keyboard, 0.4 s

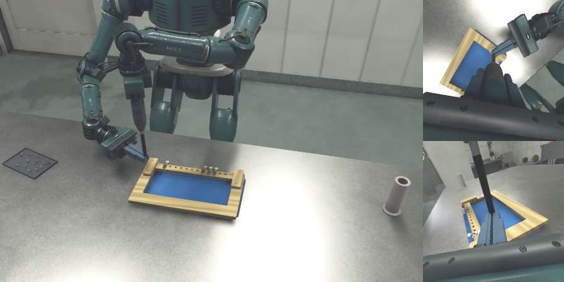R -205 753 909, 83 12 -55, -55 0 -83, 2. L -199 586 902, 1 100 1, -19 -1 98, 36. Base. Camera 832, 0 61 80, 100 0 0

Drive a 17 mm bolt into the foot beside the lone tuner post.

R> z15 L> x35
